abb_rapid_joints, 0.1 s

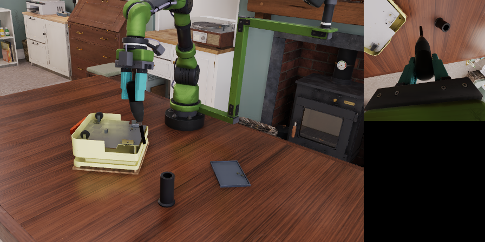R joints -24 19 -4 78 -16 80 -11, 460 192 1042, 23 17 -96, -14 98 15, 37. Camera 1057 870 1362, -70 -59 -40, -66 75 5
MoveAbsJ [-23.6,19.0,-4.1,77.9,-15.6,79.5,-11.3], vmax, fine, tool0;
g_MoveTo 37.2;

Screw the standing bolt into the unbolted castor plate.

MoveAbsJ [-19.9,16.2,-6.6,81.2,-14.4,81.4,-9.6], vmax, fine, tool0;
g_MoveTo 27.2;
